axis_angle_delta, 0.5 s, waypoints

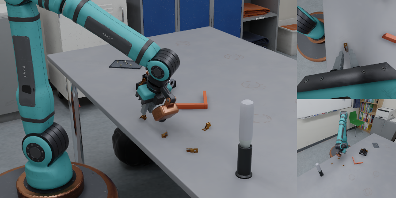R 185 -379 47, 21 43 -88, 89 -45 0, 18. Base. Camera -1161 -1178 764, 79 47 -40, 49 -87 -3

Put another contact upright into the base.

position: 0.0 0.0 -2.8; rotation: -0.37 -0.04 0.93 0.6
